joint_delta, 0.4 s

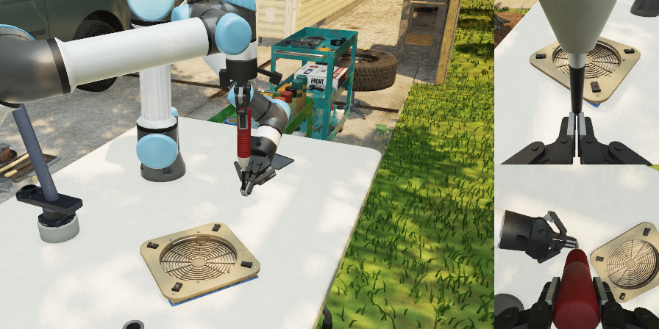R joints 51 36 48 86 91 33, 427 243 313, 4 1 -100, 32 -95 1, 35. L joints -29 2 137 100 41 42, 430 266 102, 0 -86 -51, -100 0 0, 2. Camera 871 -792 732, -35 83 -44, 92 39 1

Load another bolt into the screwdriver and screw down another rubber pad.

R494492513511485268491 L500500500499500499498
